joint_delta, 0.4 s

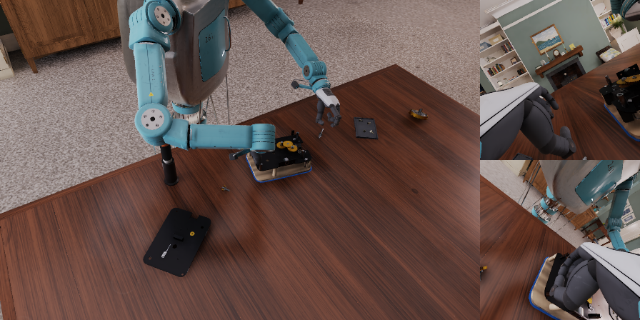R joints 42 53 -43 89 100 -87 -101, 410 -282 843, 9 9 -99, -50 87 4, 0, tips 18 39 102, 20 52 102, 6 44 71. L joints 50 19 -65 73 56 -15 6, 580 -32 833, 21 -50 -84, -72 50 -48, 25, tips 16 -19 106, 16 -74 108, 6 -44 74. Torso joints 310. Base. Camera 681 -1076 1698, -27 64 -72, 92 39 0

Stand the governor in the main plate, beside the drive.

R386616543519549571523507t500492504i498511505m500500504 L500500500499500500500499t500501500i500500501m500500500 B500500500
